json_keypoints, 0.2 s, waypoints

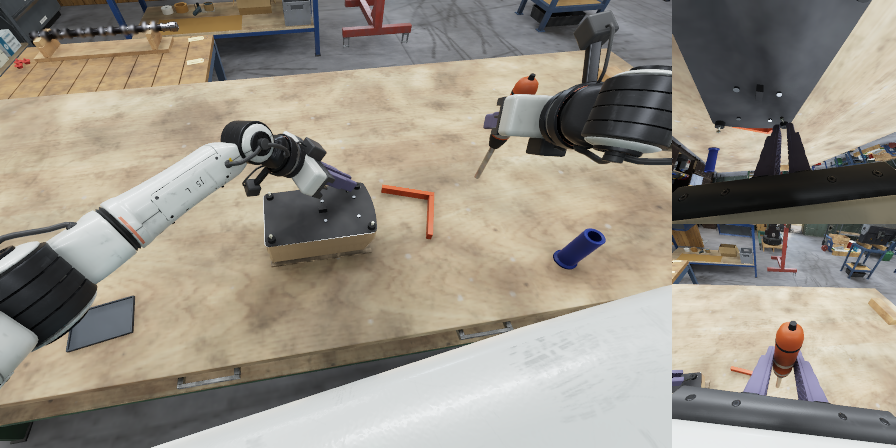R 483 -415 1038, 74 -29 -61, -37 -93 0, 32. L 570 -169 874, 18 -68 -71, 97 26 -1, 11. Base. Head -16 55. Camera 140 -20 1358, 56 -16 -82, -28 -96 0
{"right": {"points": [394.4, -379.9, 1111.4, 492.4, -390.6, 1038.2, 473.4, -438.6, 1038.1]}, "left": {"points": [548.5, -87.3, 960.0, 584.3, -164.8, 874.3, 554.7, -172.6, 874.5]}, "base": [0.0, 0.0, 0.000], "head": [-0.280, 0.953]}

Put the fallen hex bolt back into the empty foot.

{"right": {"points": [394.0, -379.7, 1112.1, 486.2, -405.1, 1039.0, 478.9, -423.7, 1039.0]}, "left": {"points": [548.2, -87.3, 955.0, 584.3, -164.8, 869.3, 554.7, -172.7, 869.5]}, "head": [-0.279, 0.953]}
